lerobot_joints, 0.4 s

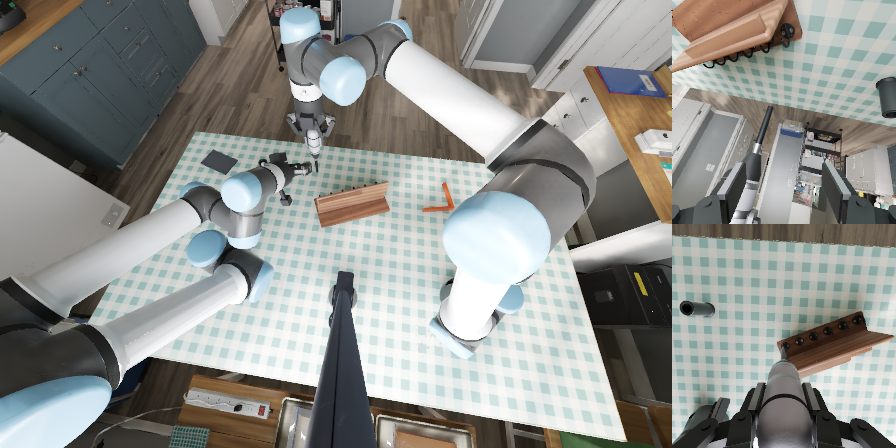R joints 48 23 64 88 91 45, 408 153 337, 2 0 -100, 5 -100 0, 36. L joints 22 -39 152 165 99 23, 343 202 277, 78 -15 -60, 2 97 -23, 70. Camera -100 9 842, 42 6 -91, 15 -99 0
{"right_j1.pos": 47.6, "right_j2.pos": 22.7, "right_j3.pos": 64.2, "right_j4.pos": 87.5, "right_j5.pos": 91.3, "right_j6.pos": 44.8, "right_grip.pos": 42, "left_j1.pos": 21.6, "left_j2.pos": -39.1, "left_j3.pos": 151.8, "left_j4.pos": 165.3, "left_j5.pos": 98.6, "left_j6.pos": 23.0, "left_grip.pos": 82}

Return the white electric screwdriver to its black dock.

{"right_j1.pos": 47.6, "right_j2.pos": 22.7, "right_j3.pos": 64.1, "right_j4.pos": 87.3, "right_j5.pos": 91.3, "right_j6.pos": 44.9, "right_grip.pos": 31, "left_j1.pos": 51.1, "left_j2.pos": -10.3, "left_j3.pos": 147.8, "left_j4.pos": 194.3, "left_j5.pos": 137.7, "left_j6.pos": 27.2, "left_grip.pos": 82}
